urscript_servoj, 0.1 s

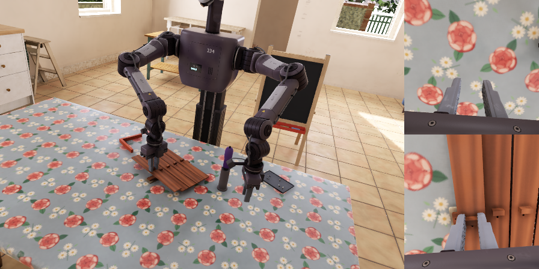R joints 79 11 -106 69 -69 -5 81, 510 -36 55, 0 0 -100, -93 38 0, 17. L joints 97 47 -128 72 -59 14 -130, 545 388 101, 0 0 -100, -92 -39 0, 31. Torso joints 765. Base. Camera 1414 464 781, -84 -28 -46, -37 92 12
servoj([1.3725, 0.1923, -1.8448, 1.2095, -1.2056, -0.0795, 1.4173]) # right
rq_move(216) # right
servoj([1.6931, 0.8171, -2.2381, 1.2502, -1.0327, 0.2525, -2.2703]) # left
rq_move(184) # left
set_torso([0.765])
set_base([0.000, 0.000, 0.0000])

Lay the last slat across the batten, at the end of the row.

servoj([1.3673, 0.1891, -1.8472, 1.2022, -1.1990, -0.0824, 1.4124]) # right
rq_move(254) # right
servoj([1.6926, 0.8168, -2.2383, 1.2491, -1.0322, 0.2535, -2.2710]) # left
set_base([0.000, 0.000, 0.0002])
